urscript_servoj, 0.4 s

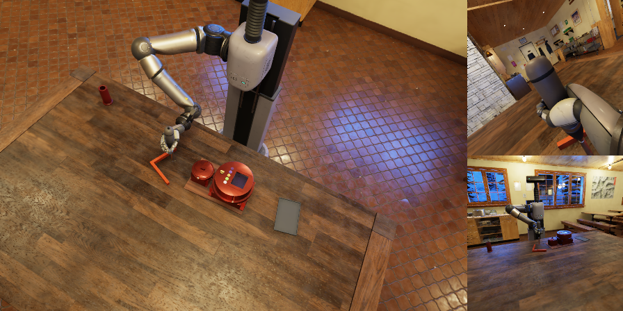R joints 99 43 42 129 164 -86 -151, 509 -79 184, 79 59 -19, 60 -80 0, 0, tips 14 40 101, 18 47 104, 3 48 104, -10 44 102. Torso joints 761. Base. Camera 973 336 1168, -50 -17 -85, -48 87 10
servoj([1.7316, 0.7492, 0.7315, 2.2519, 2.8671, -1.5043, -2.6307])
rq_move(255)
set_thumb([0.014, 0.040, 0.101])
set_index([0.018, 0.047, 0.104])
set_middle([0.003, 0.048, 0.104])
set_ring([-0.010, 0.044, 0.102])
set_torso([0.761])
set_base([0.000, 0.000, 0.0000])

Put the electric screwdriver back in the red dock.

servoj([1.7726, 0.7714, 0.6959, 2.2668, 2.8106, -1.4009, -2.6298])
set_thumb([0.020, 0.045, 0.099])
set_index([0.017, 0.040, 0.102])
set_middle([0.003, 0.047, 0.104])
set_ring([-0.010, 0.044, 0.101])
set_base([0.000, 0.000, -0.0003])
